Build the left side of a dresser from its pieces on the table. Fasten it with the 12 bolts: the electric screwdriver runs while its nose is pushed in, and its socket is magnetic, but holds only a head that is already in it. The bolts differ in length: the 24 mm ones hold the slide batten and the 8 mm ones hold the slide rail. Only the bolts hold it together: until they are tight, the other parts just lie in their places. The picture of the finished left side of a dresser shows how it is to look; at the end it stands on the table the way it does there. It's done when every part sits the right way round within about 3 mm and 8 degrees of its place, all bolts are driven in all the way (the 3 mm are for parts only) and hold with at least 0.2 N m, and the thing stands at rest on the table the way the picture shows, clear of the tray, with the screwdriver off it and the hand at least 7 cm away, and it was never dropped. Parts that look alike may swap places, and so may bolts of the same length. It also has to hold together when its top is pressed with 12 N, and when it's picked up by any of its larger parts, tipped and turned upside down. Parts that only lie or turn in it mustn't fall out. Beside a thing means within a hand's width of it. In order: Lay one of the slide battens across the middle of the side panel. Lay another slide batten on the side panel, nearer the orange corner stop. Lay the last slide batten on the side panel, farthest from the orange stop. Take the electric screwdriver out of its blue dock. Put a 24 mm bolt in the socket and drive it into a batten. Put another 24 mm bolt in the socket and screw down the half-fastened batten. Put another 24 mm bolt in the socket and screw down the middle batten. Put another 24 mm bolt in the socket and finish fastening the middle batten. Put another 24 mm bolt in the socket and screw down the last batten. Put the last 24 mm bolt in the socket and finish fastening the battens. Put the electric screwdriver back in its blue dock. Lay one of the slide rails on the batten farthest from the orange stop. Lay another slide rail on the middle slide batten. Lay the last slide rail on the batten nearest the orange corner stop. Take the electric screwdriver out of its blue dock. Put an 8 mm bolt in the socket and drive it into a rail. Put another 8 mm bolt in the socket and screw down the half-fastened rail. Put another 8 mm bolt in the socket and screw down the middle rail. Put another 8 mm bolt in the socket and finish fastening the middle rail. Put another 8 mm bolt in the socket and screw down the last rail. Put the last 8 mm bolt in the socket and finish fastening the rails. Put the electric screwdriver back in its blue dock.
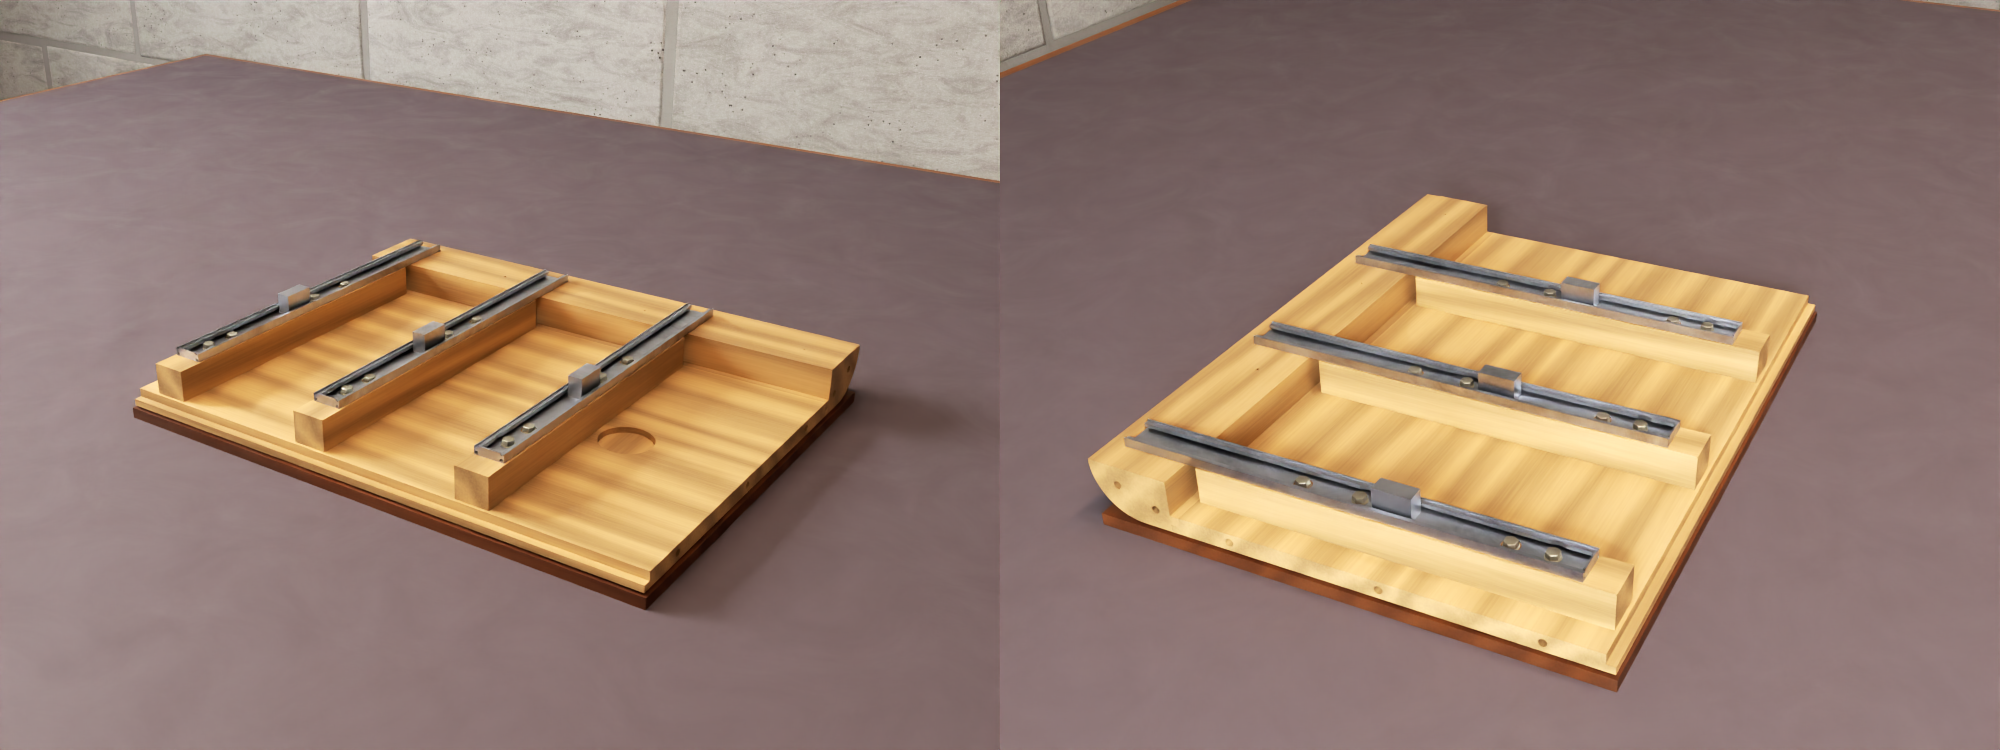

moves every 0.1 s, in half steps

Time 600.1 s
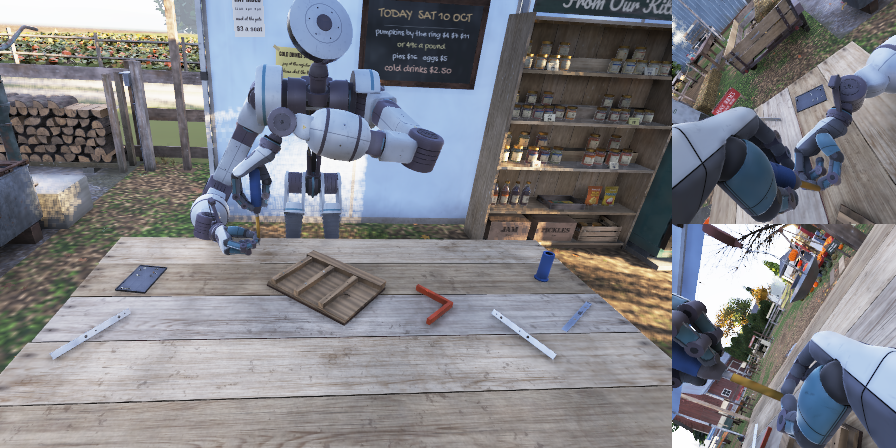C525 R454645524599492491492512401000t522549632i528567635m509555582e381661667 L450613524517598488595487530021t521470653i533427654m510429654e576575556

hold
Rt504502500i500498500m500500501
hold
Rt503501500m500500502 Lt504470491
Rm500500503
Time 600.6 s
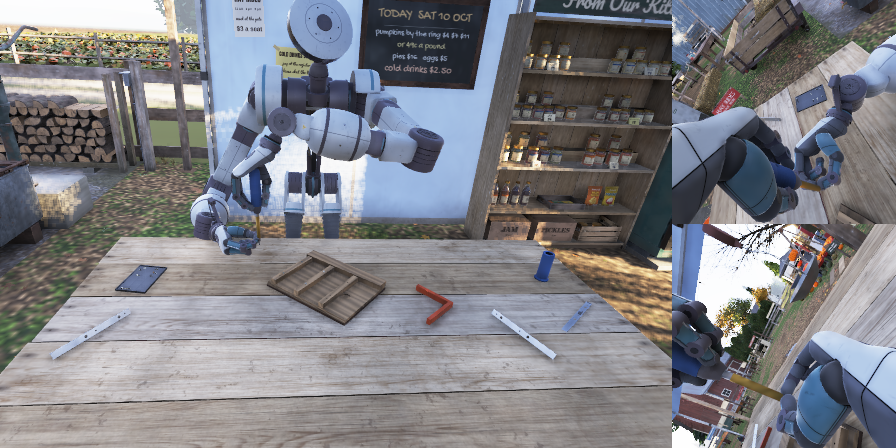C525 R453645524599492491492512401000t522549633i527567636m509555583e381661667 L450613524517598488595487530021t520470653i533427654m510429654e576575556

Rm500499503
Ri500499499m500499503
Rm500500503
Rt503501499
hold
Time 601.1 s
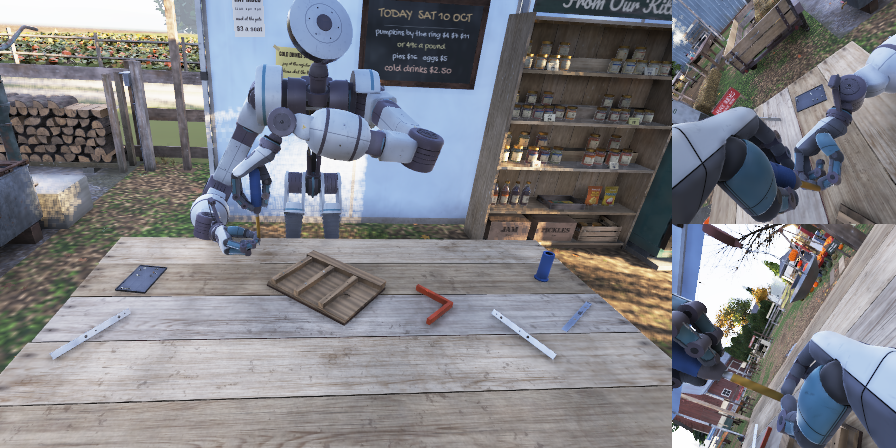C525 R453645524599492491492512401000t521549633i528567635m509554587e381661667 L450614524517598488595487530021t521470653i533427654m510429654e576575556

Rm500500501 L500500500
L500496500e506496500
Rm500500501 L503492499
Rt503501500 L504490500
R502500501 L504488500
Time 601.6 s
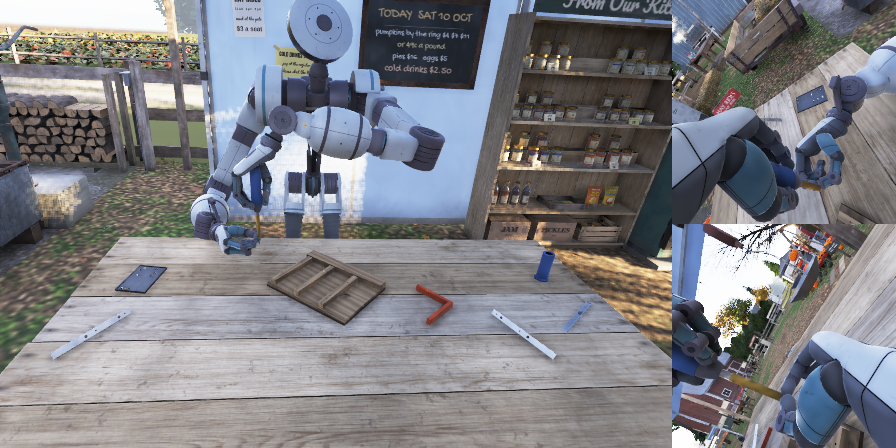C525 R454645524599492491492512401000t523548633i528567635m509554588e380661667 L451612524517598488595487530021t521469653i533426654m510428655e577574556

L503486499
L500484500
L499480502
L499476504
L499472502
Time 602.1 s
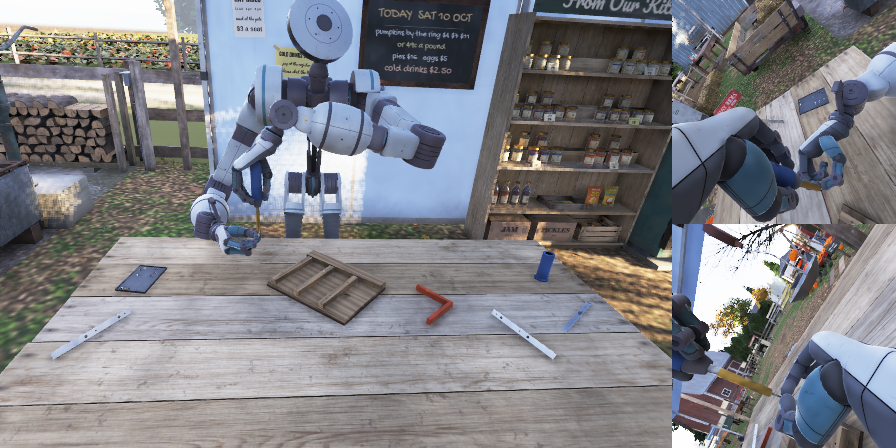C525 R454645524599492491492512401000t524549633i528566635m509554588e380661667 L451608525516598488595488530021t521469653i533426654m510428655e577572556

L499472502m498512494
L499474502
L499482502
hold
hold
hold
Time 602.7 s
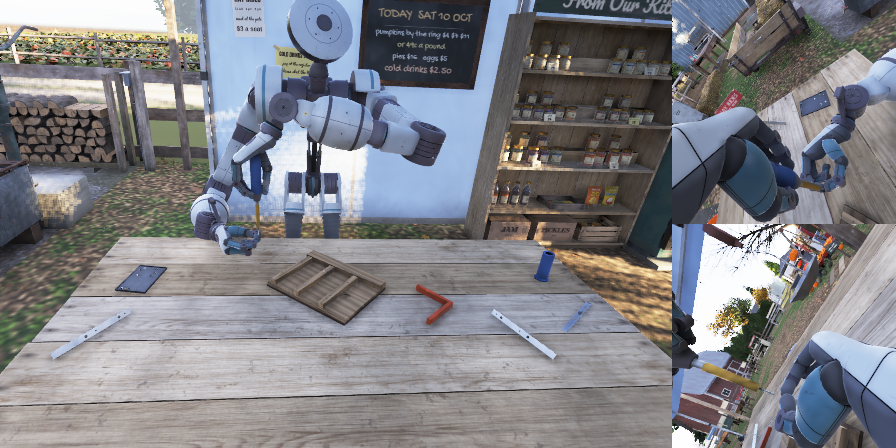C525 R454645524599492491492512401000t524549633i528566635m509554588e380661667 L451604525516598488595488530021t521469653i533426654m509429654e577570555

hold
hold
hold
hold
hold
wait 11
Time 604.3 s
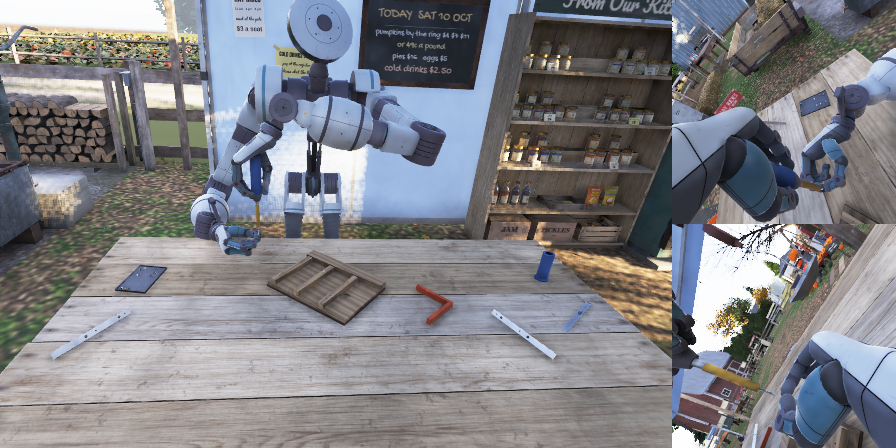C525 R454645524599492491492512401000t524549633i528566635m509554588e380661667 L451604525516598488595488530021t521469653i533426654m509429654e577570555

hold
hold
hold
Lt503471491
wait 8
Lt502471491
hold
hold
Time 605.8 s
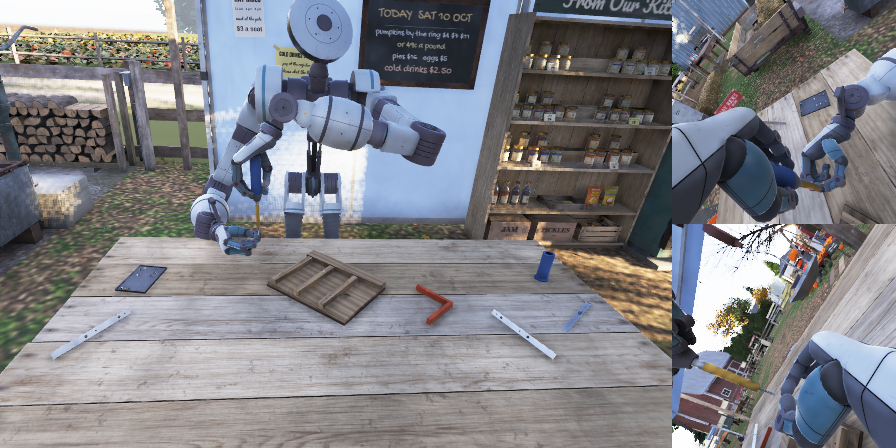C525 R454645524599492491492512401000t524549633i528566635m509554588e380661667 L451604525516598488595488530021t521469653i533426654m509428654e577570555

R491500501t501500500m500500501 L504496500500498500500
R475502503t501498500i500503500m500500502 L516494498500494500500
R456500502501500503500t500495500i499506500m500500503 L532498495500490500500i497515494
R435492500500498511500t500494500i499507500 L552510495500484500500e547502517
R420484496500496522500m500500503 L569524493500478500500
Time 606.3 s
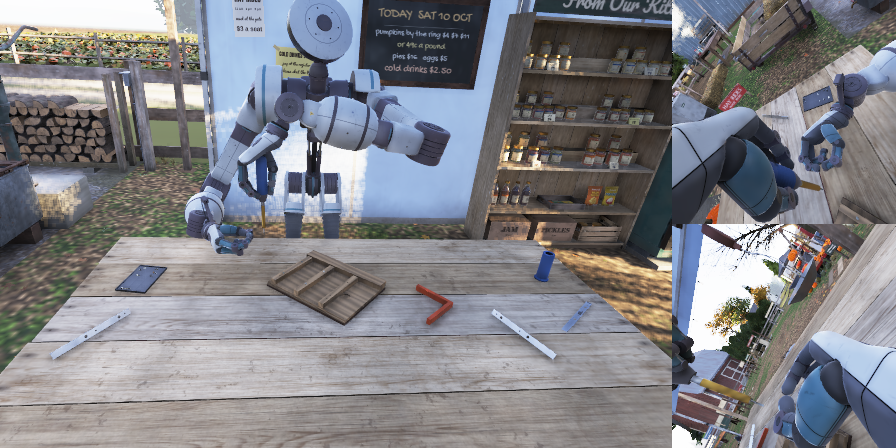C525 R445645525599495491492512401000t524545633i527571635m509554591e376658668 L457604524517598490592488536021t521469653i532426654m509429654e582570557

R410472492500494532500 L585532493502472501500
R409468490500492537500i500501500 L592538491502470501500i498515495e578520536
R410462488500492539500 L595536488500468500500
R411462486499492540500e398406470 L595536488500468500500
R410460488499492540500 L599534490500468500500
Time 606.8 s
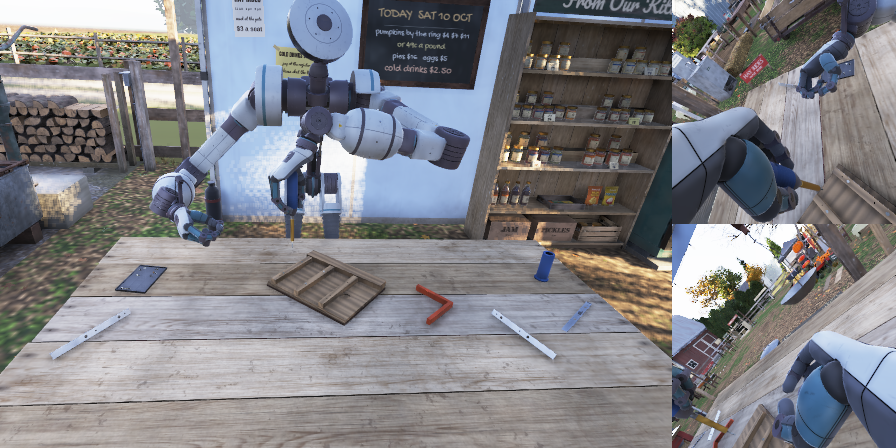C525 R422638522596526497494509401001t524542633i527574635m509554593e351639662 L480614522518598495580489559021t521469653i532426654m509428654e601575567

R408462487501492541500 L601536491500468500500
R412468484501492541500 L601538491500468500500e571512550
R412470482499492540500 L600538488501468498500
R414484483501492541500 L599540490501468498500
R412498484501492541500 L595538493500468500500
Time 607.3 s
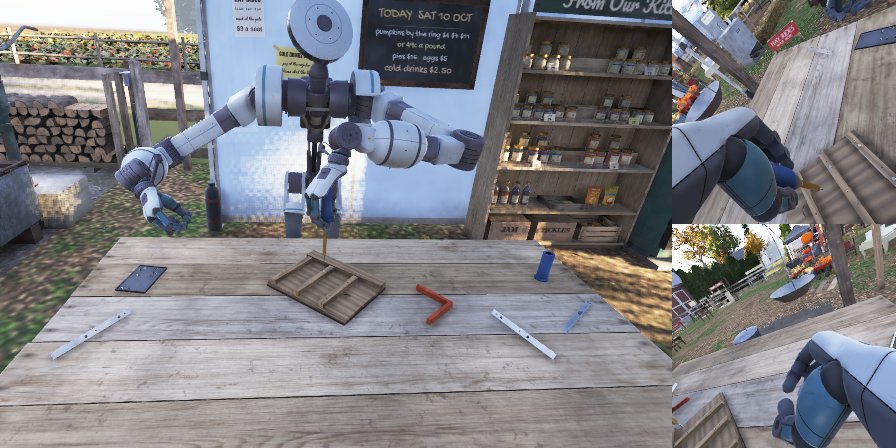C525 R401632518583555502498507400001t524542633i527574635m509554593e333616654 L503623520518598500562489578021t521469653i532426654m509429654e619579580

R413514485501492541500 L591532493500470500500e554506554
R415532488499492540500 L578530492500474500500
R416546490499492540500 L559532491501480498500
R417562493502492539500 L536538495501488498500
R418560489500494539500 L514530497
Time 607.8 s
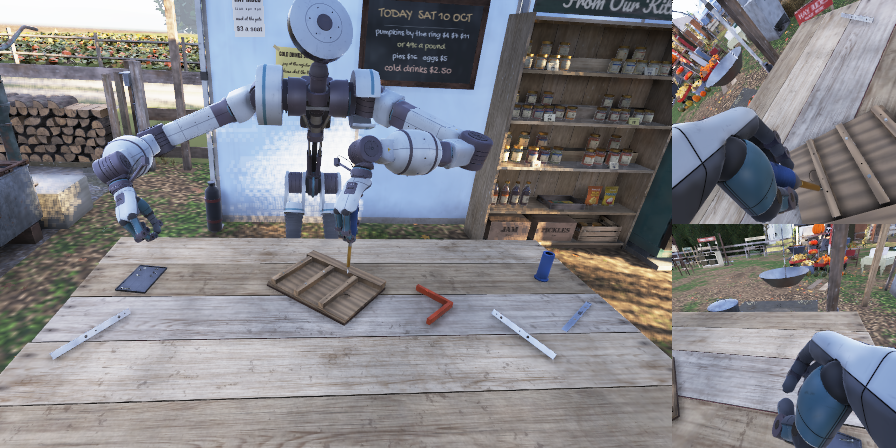C525 R378640515558581507502507400001t524542633i527574635m509554593e327602650 L523632519517598504543489590021t521469653i532426654m509429654e629582591

R421560488500494539500 L500526500
R423564489500494539500 L497520501
R423566487500492539500 L497514501
R424568485500492539500
R427566484500494539500
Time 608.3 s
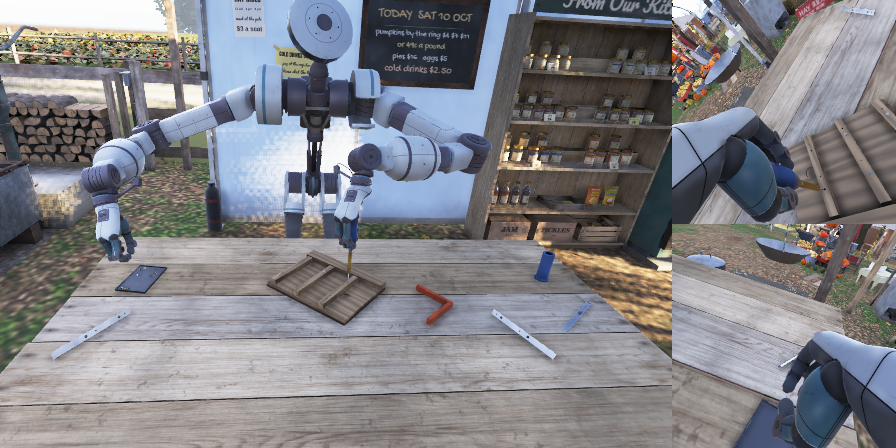C525 R354659511525596510507508401001t524542633i527574635m509554593e326598645 L524638518518598504542489590021t521469653i532426654m509429654e629585592

R432564488500494539500
R441560492499494534500 Lt502471491
R455558495499496525500
R472552495498498516500
R490542498
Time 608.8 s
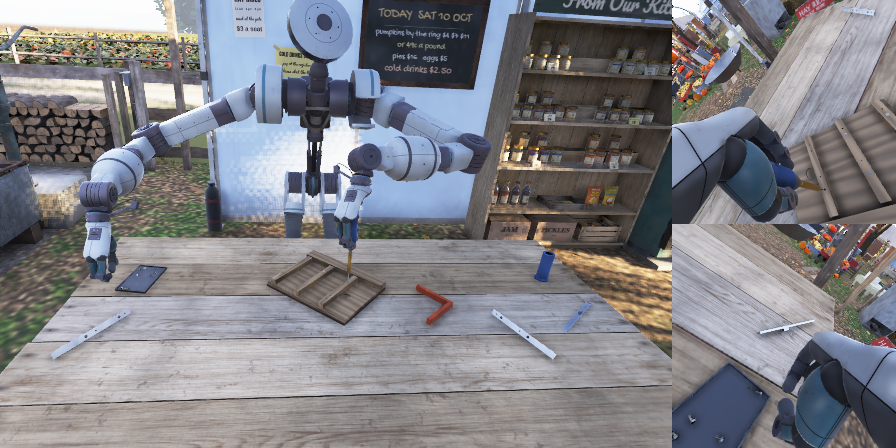C525 R339675509501600510509510401001t524542633i527574635m509554593e328601641 L524638518518598504542489590021t521469653i532426654m509428654e629585592

R501526498
R502512501
hold
hold
hold
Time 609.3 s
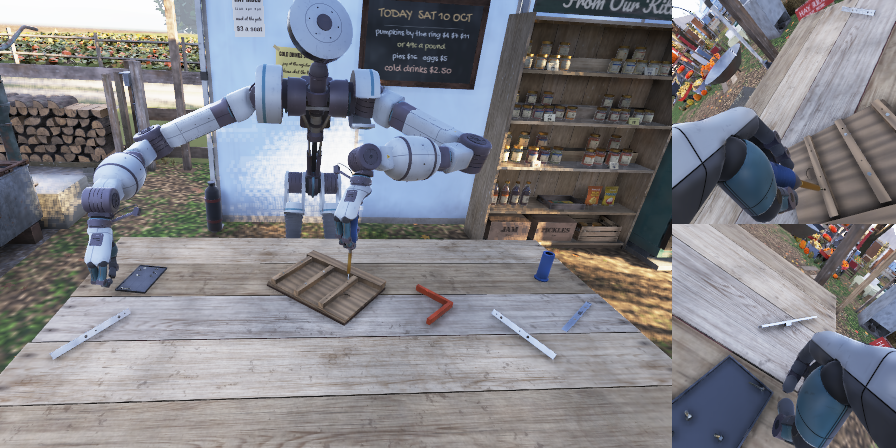C525 R339678509499600509509509401001t524542633i527574635m509554593e329603641 L524638518518598504542489590021t521469653i532426654m509428654e629585592

hold
hold
Lm500511495
hold
Lt501471491
Li498515494
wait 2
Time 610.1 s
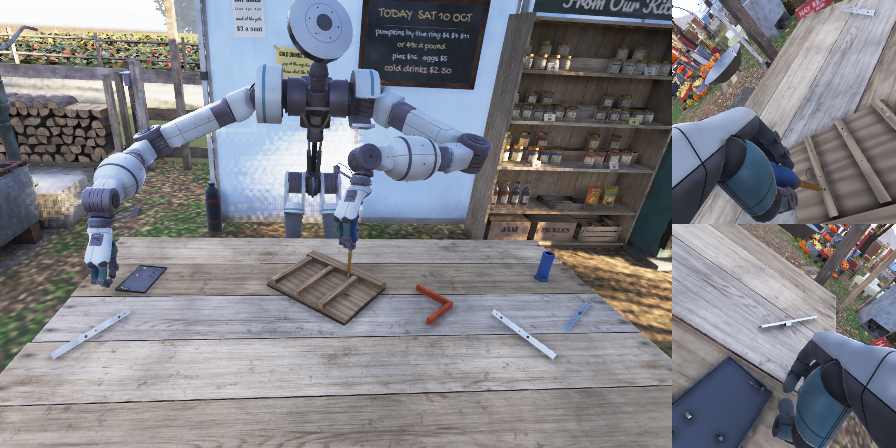C525 R339678509499600509509509401001t524542633i527574635m509554593e329603641 L524638518518598504542489590021t520469653i532426654m509428655e629585592

hold
hold
hold
hold
hold
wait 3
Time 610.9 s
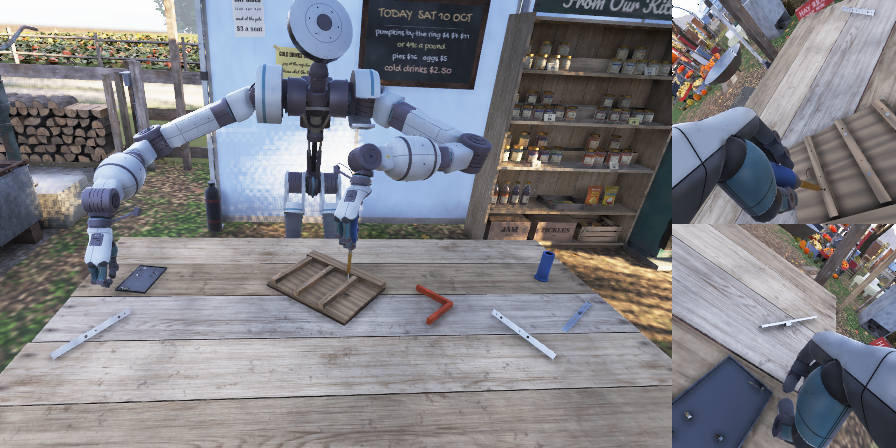C525 R339678509499600509509509401001t524542633i527574635m509554593e329603641 L524638518518598504542489590021t520469653i532426654m509428655e629585592

hold
L500500500500498500500t502471492
L500504500
L498506499
L498506499
L498504499t502471491
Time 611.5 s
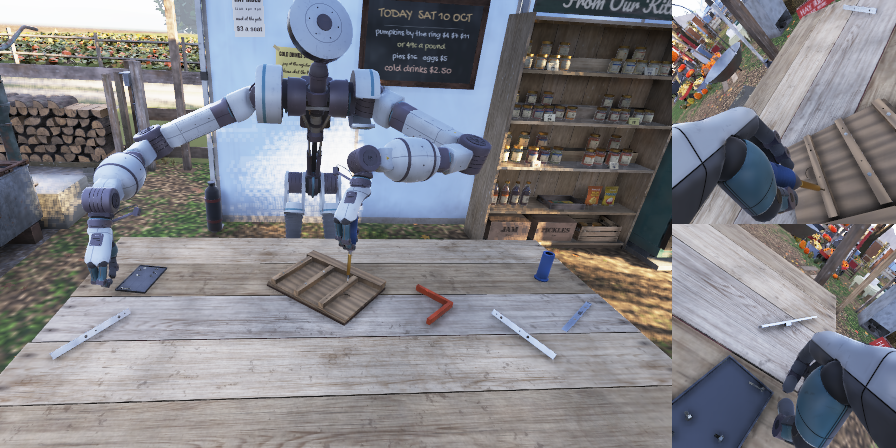C525 R339678509499600509509509401001t524542633i527574635m509554593e329603641 L524640518518598504541489590021t520469653i532426654m509428655e628586592

L500504500
L499504502e501496498
L499506502
L499506502
L500506500
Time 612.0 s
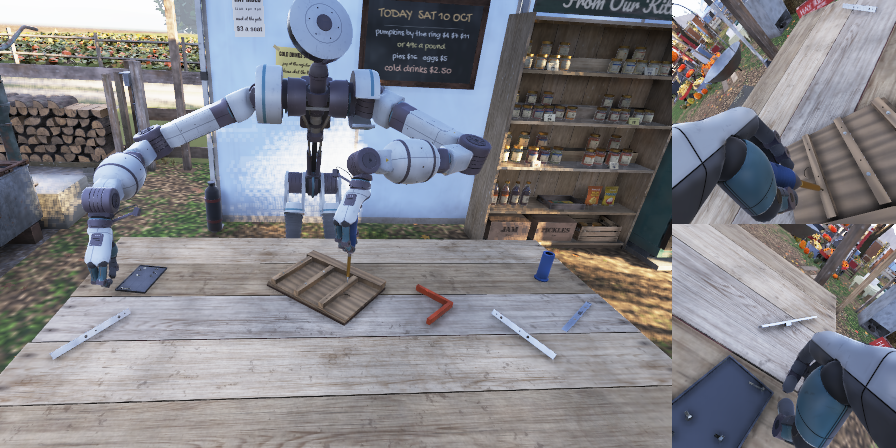C525 R339678509499600509509509401001t524542633i527574635m509554593e329603641 L524641518518598504541489590021t520469653i532426654m509428655e628586592

L500504500
hold
hold
hold
hold
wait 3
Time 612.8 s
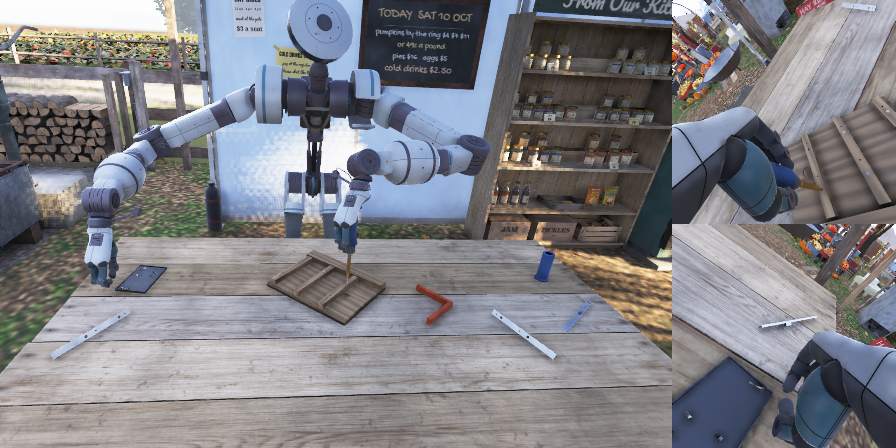C525 R339678509499600509509509401001t524542633i527574635m509554593e329603641 L524642518518598504541489590021t520469653i532426654m509428655e628586592

L499502502
L499506502
L499510502
L500508500
L500508500
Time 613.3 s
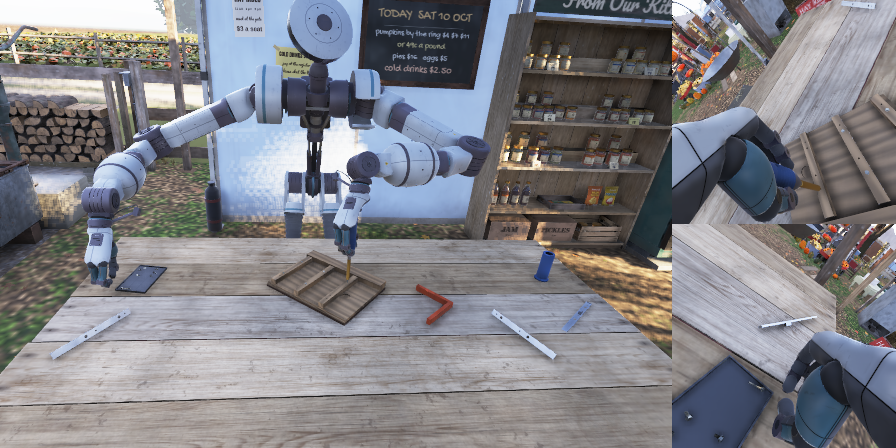C525 R339678509499600509509509401001t524542633i527574635m509554593e329603641 L524644518518598504541489590021t520469653i532426654m509428655e628587592

L500508500
L500508500
L501504498
L501502498
L502504501
hold
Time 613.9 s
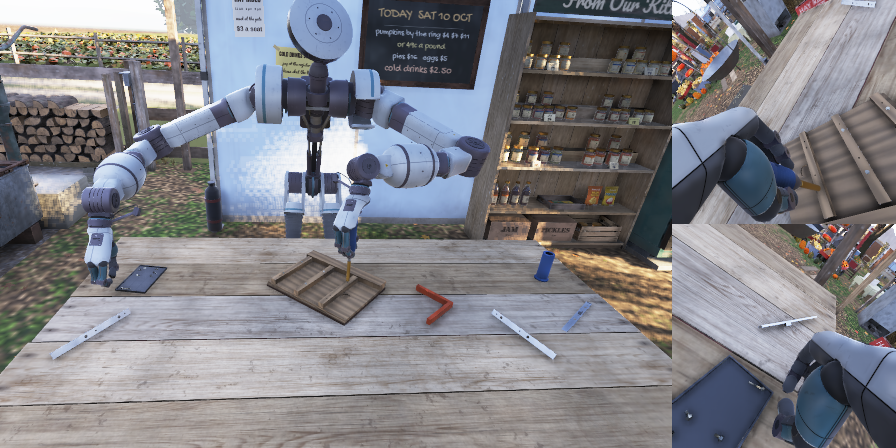C525 R339678509499600509509509401001t524542633i527574635m509554593e329603641 L524646518518598504541489590021t520469653i532426654m509428655e628588592

L501504503
hold
L499504502
L497504501
L496504500t503471492
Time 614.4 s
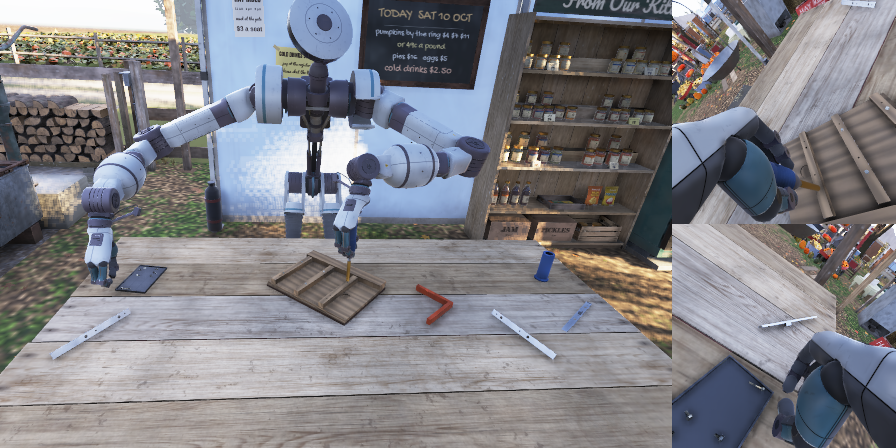C525 R339678509499600509509509401001t524542633i527574635m509554593e329603641 L524646519518598504541489590021t520469653i532426654m509428655e628588592

hold
L498504499
L501504498
L503504499t503471491i499514495
L504504500
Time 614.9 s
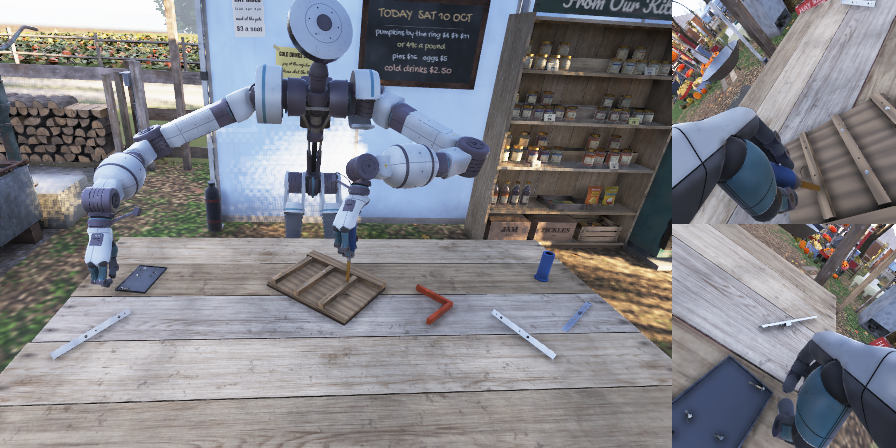C525 R339678509499600509509509401001t524542633i527574635m509554593e329603641 L523646518518598504541489590021t520469653i532426654m509428655e628588592

L504506501
L501506503
hold
hold
L500506500t504471491
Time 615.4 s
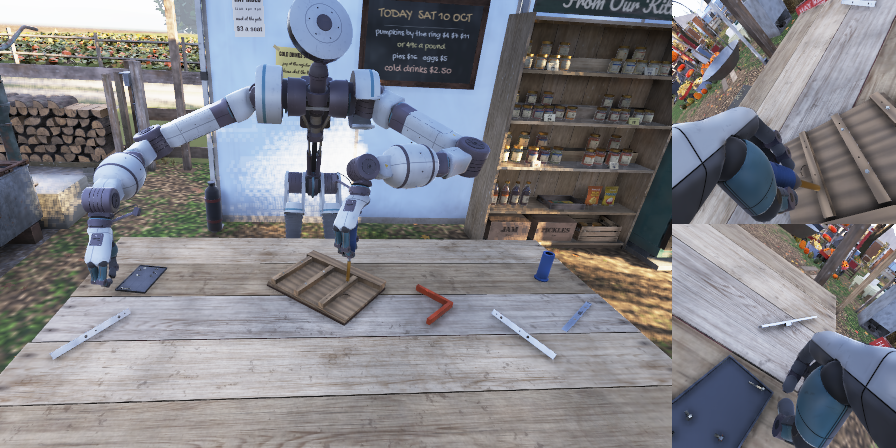C525 R339678509499600509509509401001t524542633i527574635m509554593e329603641 L524646518518598504541489590021t520469653i534427654m510428655e628588593

hold
L499506502
Li497514494
hold
L500506500
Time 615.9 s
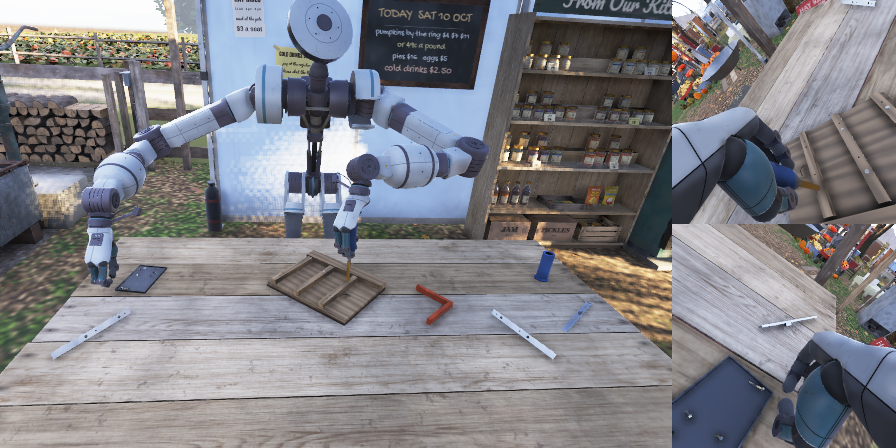C525 R339678509499600509509509401001t524542633i527574635m509554593e329603641 L524646519518598504541489590021t520469653i533426654m510428655e628588592

hold
Lm499512495
hold
L499506502
hold
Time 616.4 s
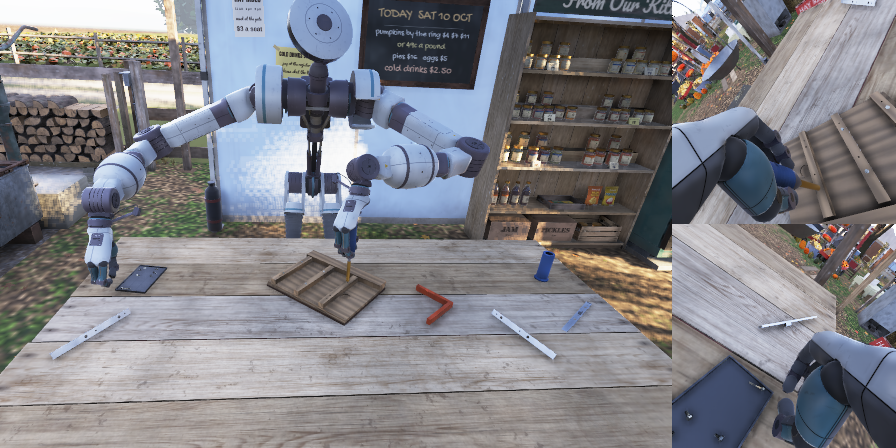C525 R339678509499600509509509401001t524542633i527574635m509554593e329603641 L524646519518598504541489590021t521469653i533426654m510428655e628588592

hold
hold
hold
L500506500
Li498514495
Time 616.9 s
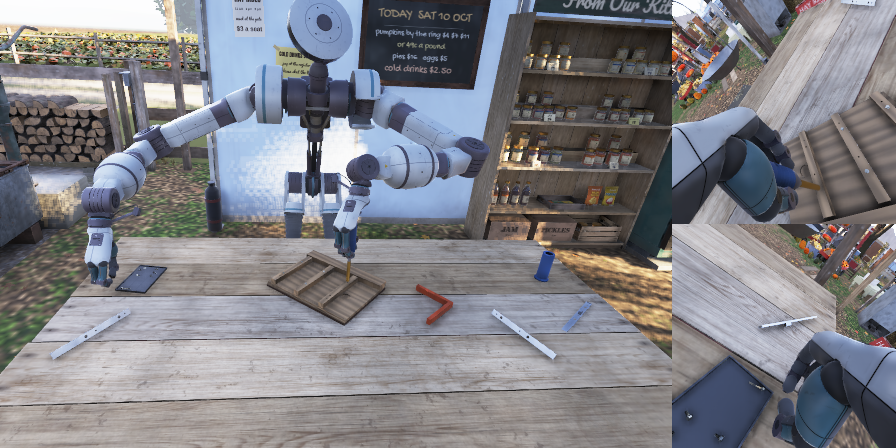C525 R339678509499600509509509401001t524542633i527574635m509554593e329603641 L524646518518598504541489590021t521469653i533426654m510428655e628589592

hold
L500508500
hold
hold
Lm498512494
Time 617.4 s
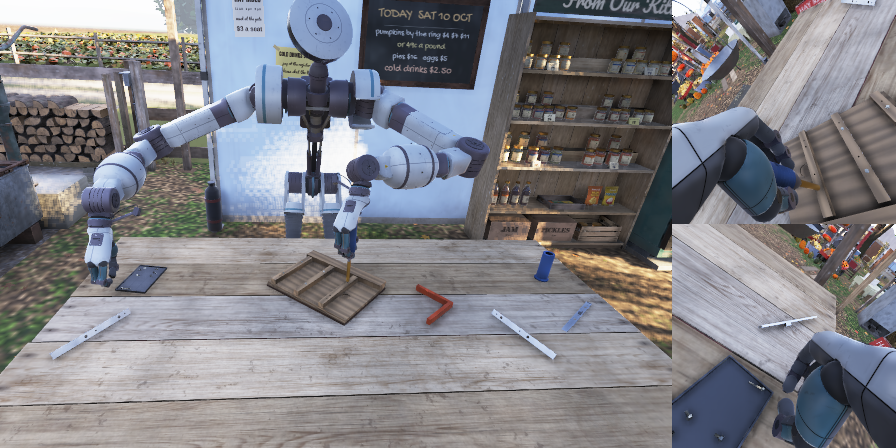C525 R339678509499600509509509401001t524542633i527574635m509554593e329603641 L524647518518598504541489590021t521469653i533426654m510428655e628589592

hold
hold
L500508500
hold
hold
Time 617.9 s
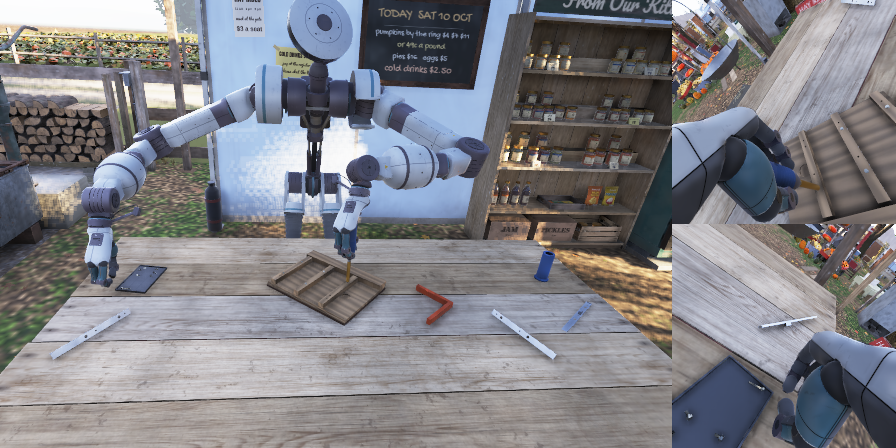C525 R339678509499600509509509401001t524542633i527574635m509554593e329603641 L524647518518598504541489590021t521469653i533426654m508429654e628589593

L499508502
hold
hold
Li497515495
L500508500
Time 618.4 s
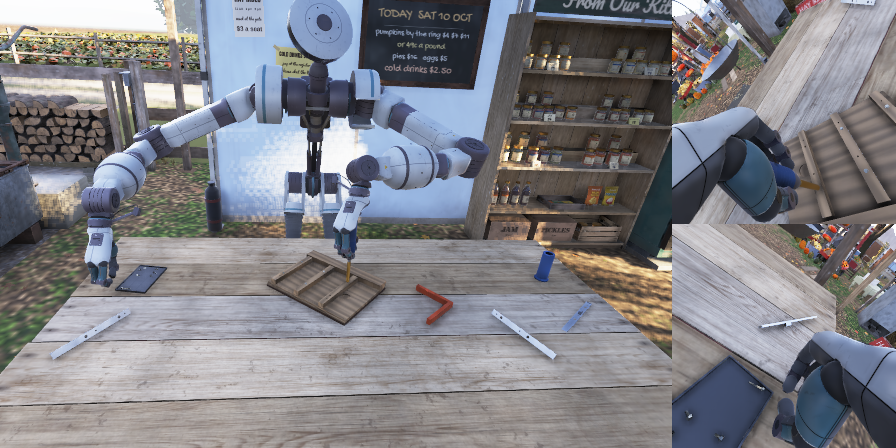C525 R339678509499600509509509401001t524542633i527574635m509554593e329603641 L524647519518598504541489590021t521469653i533426654m508429654e628589593

hold
hold
hold
L500508500
hold
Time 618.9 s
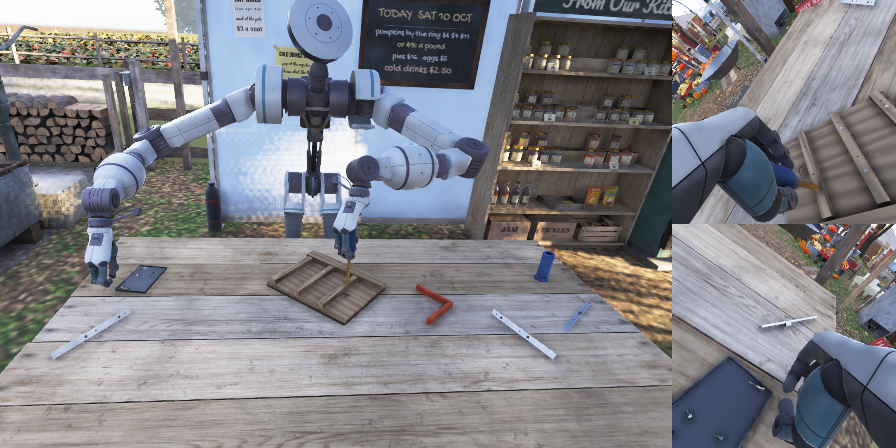C525 R339678509499600509509509401001t524542633i527574635m509554593e329603641 L524647519518598504541489590021t521469653i532426654m508429654e628589593

hold
L500508500
hold
hold
hold
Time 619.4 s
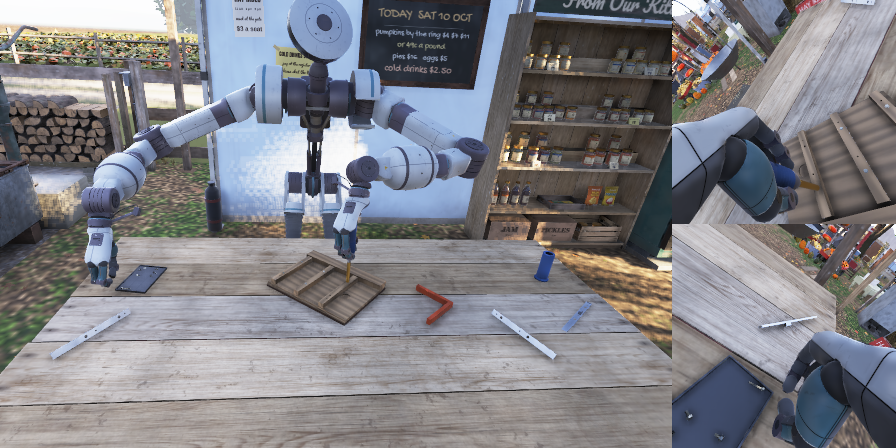C525 R339678509499600509509509401001t524542633i527574635m509554593e329603641 L524648519518598504541489590021t521469653i532426654m508429654e628589593

L503508499
hold
hold
L500506500
hold
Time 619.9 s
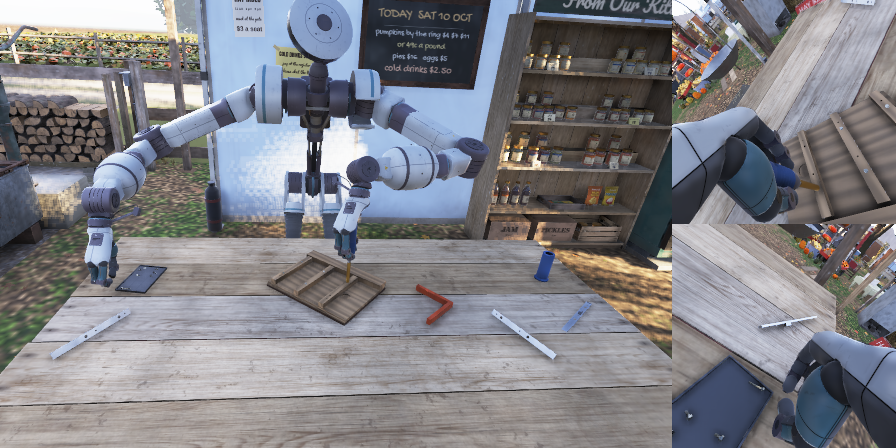C525 R339678509499600509509509401001t524542633i527574635m509554593e329603641 L524648518518598504541489590021t521469653i532426654m508429654e628589593

hold
hold
hold
hold
hold
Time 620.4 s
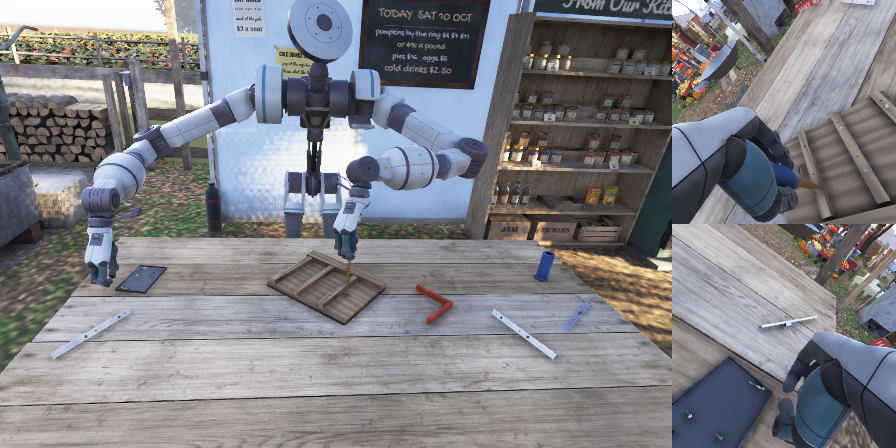C525 R339678509499600509509509401001t524542633i527574635m509554593e329603641 L524648518518598504541489590021t521469653i532426654m508429654e628589593

hold
hold
L500506500t498471491m500510495
hold
hold
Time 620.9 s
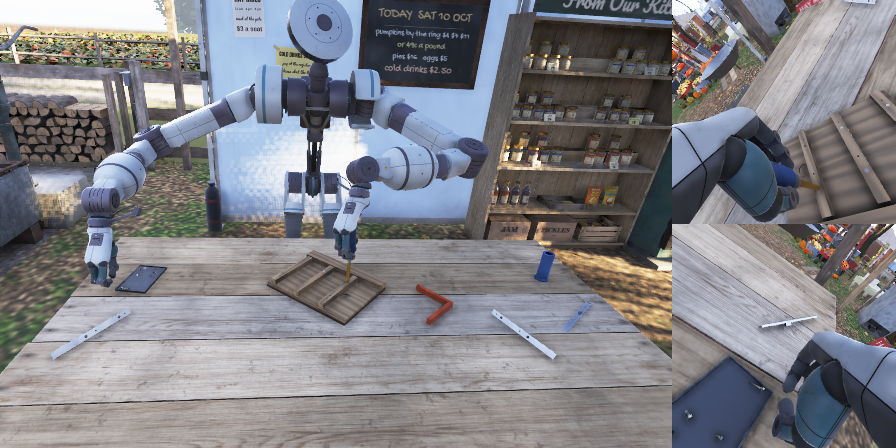C525 R339678509499600509509509401001t524542633i527574635m509554593e329603641 L524648518518598504541489591021t522469653i532425654m509429654e628589593

hold
hold
hold
L500504500500498500500t499471491
L500502500500492500500
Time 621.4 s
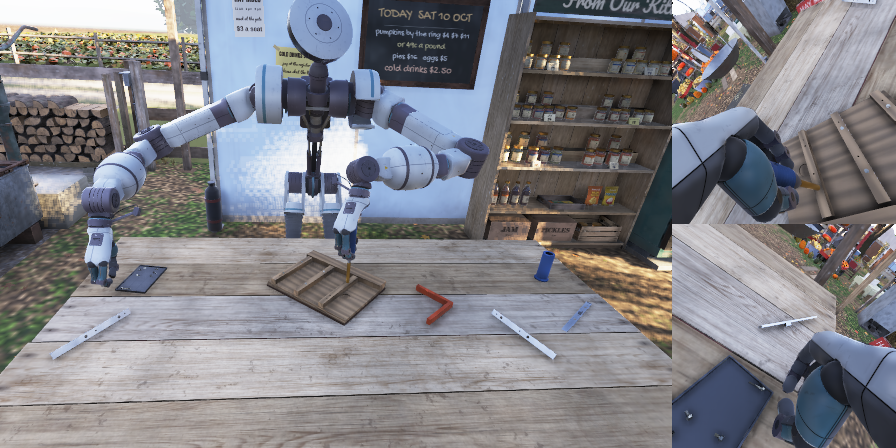C525 R339678509499600509509509401001t524542633i527574635m509554593e329603641 L524648518518598504540489591021t522469653i532426654m509429654e628589593

L500498500500490500500
L500496500500490500500e498496495
L500494500500488500500
L500494500500486500500
L498492499
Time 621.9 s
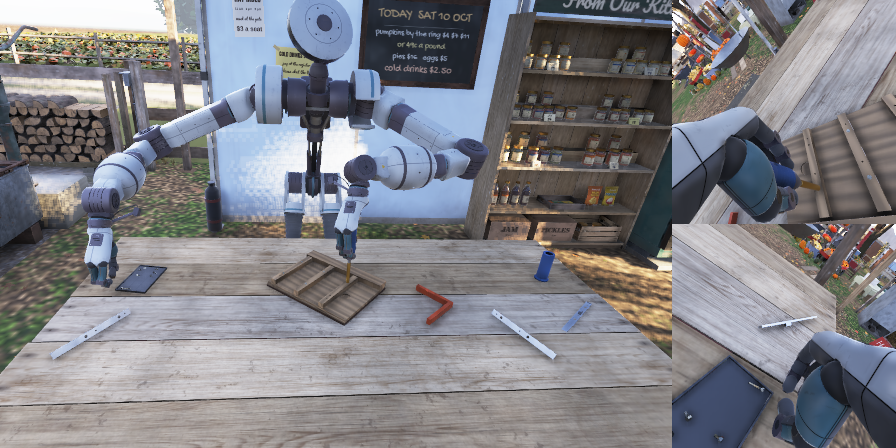C525 R339678508499600509509509401001t524542633i527574635m509554593e328603641 L524647518517598506530489595021t521469653i532426654m509428655e627589591

L498490499500502500500
L497490501500512500500
L499494502500516500500
L499496502500512500500
L502496501500500500500
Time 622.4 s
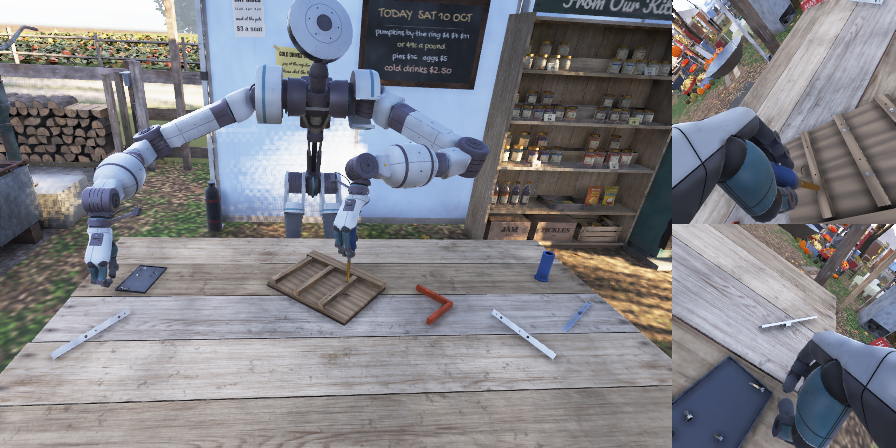C525 R339678509499600509509509401001t524542633i527574635m509554593e328603641 L524645518518598505538489592021t520469653i532426654m509428654e628588592

L500496500500492500500
L500494500500490500500
L500492500
L500492500
R500500500 L500494500
